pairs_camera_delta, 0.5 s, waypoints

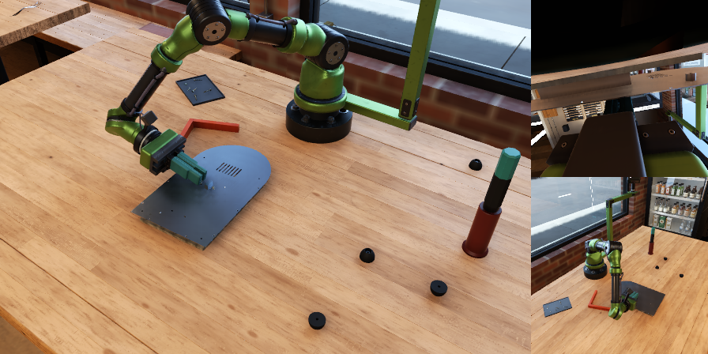R -143 -4 1066, 82 54 -20, 52 -54 66, 6. Camera 720, 0 -77 -63

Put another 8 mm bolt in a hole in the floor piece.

position x=+0 y=+2 z=+2 grip=-6
